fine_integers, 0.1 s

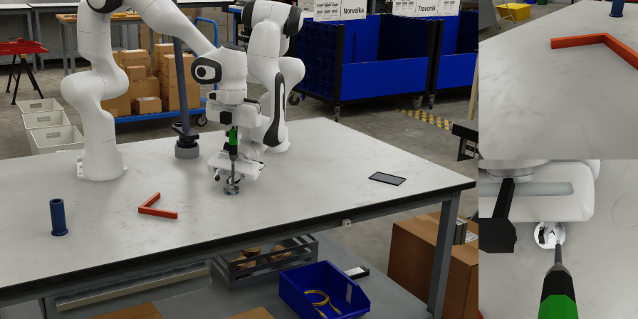R 438 -6 216, 0 0 -100, 88 48 0, 27. L 385 -16 39, 47 -82 -33, -87 -50 -2, 40. Camera 1992 -768 749, -84 42 -34, 45 89 1
43806,-589,21641,15984,27005,7,2732,38536,-1552,3883,18802,-11067,13481,3974

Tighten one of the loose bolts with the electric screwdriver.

43914,-679,20641,15992,27007,7,27,38371,-1461,3330,18924,-10977,13218,3969
